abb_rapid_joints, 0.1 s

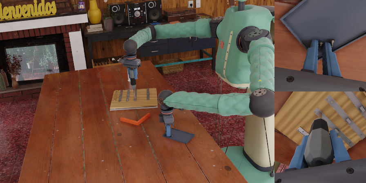R joints 81 46 -81 112 85 -95 21, 717 -166 945, 0 -1 -100, 71 -71 0, 34. L joints 69 64 -87 120 -107 80 -128, 627 322 777, 0 0 -100, 9 100 0, 10. Torso joints 633. Camera 1000 1741 1659, -14 -91 -39, -98 19 -8
T_ROB_R: MoveAbsJ [80.9,45.7,-81.3,112.1,84.6,-94.5,20.7], vmax, fine, tool0;
T_ROB_R: g_MoveTo 33.9;
T_ROB_L: MoveAbsJ [68.5,64.1,-87.4,119.8,-107.1,79.9,-128.1], vmax, fine, tool0;
T_ROB_L: g_MoveTo 9.8;
Set_torso [633.3];

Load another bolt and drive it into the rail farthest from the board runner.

T_ROB_R: MoveAbsJ [80.6,45.9,-81.3,112.2,84.2,-94.0,20.7], vmax, fine, tool0;
T_ROB_R: g_MoveTo 0.0;
T_ROB_L: MoveAbsJ [68.4,64.0,-87.4,119.7,-107.1,79.8,-128.1], vmax, fine, tool0;
